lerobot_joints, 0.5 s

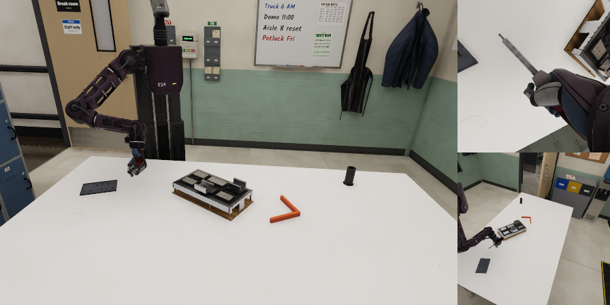R joints 19 54 -59 120 13 -79 -35, 386 -262 110, 41 -74 -53, 22 64 -73, 0, tips 31 53 86, 16 28 63, 5 27 63, -7 22 60, -18 23 60. Torso joints 775. Base. Camera 1461 -366 671, -81 43 -41, 46 89 2
{"j1.pos": 19.2, "j2.pos": 53.6, "j3.pos": -58.7, "j4.pos": 119.8, "j5.pos": 12.6, "j6.pos": -79.3, "j7.pos": -35.2, "grip.pos": 0, "thumb_x.pos": 30.9, "thumb_y.pos": 53.3, "thumb_z.pos": 86.5, "index_x.pos": 16.1, "index_y.pos": 28.0, "index_z.pos": 62.5, "middle_x.pos": 4.7, "middle_y.pos": 26.6, "middle_z.pos": 62.7, "ring_x.pos": -7.3, "ring_y.pos": 22.5, "ring_z.pos": 60.2, "little_x.pos": -17.7, "little_y.pos": 22.8, "little_z.pos": 60.5, "t1.pos": 774.9, "forward.pos": 0.0, "left.pos": 0.0, "turn_left.pos": 0.0}

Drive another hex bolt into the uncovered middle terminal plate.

{"j1.pos": 24.4, "j2.pos": 44.0, "j3.pos": -61.7, "j4.pos": 120.9, "j5.pos": 7.5, "j6.pos": -74.6, "j7.pos": -42.2, "grip.pos": 0, "thumb_x.pos": 28.7, "thumb_y.pos": 63.2, "thumb_z.pos": 80.4, "index_x.pos": 17.3, "index_y.pos": 38.1, "index_z.pos": 44.6, "middle_x.pos": 4.6, "middle_y.pos": 36.5, "middle_z.pos": 45.5, "ring_x.pos": -9.0, "ring_y.pos": 34.6, "ring_z.pos": 41.4, "little_x.pos": -19.3, "little_y.pos": 34.0, "little_z.pos": 36.6, "t1.pos": 775.0, "forward.pos": 0.0, "left.pos": 0.0, "turn_left.pos": 0.0}
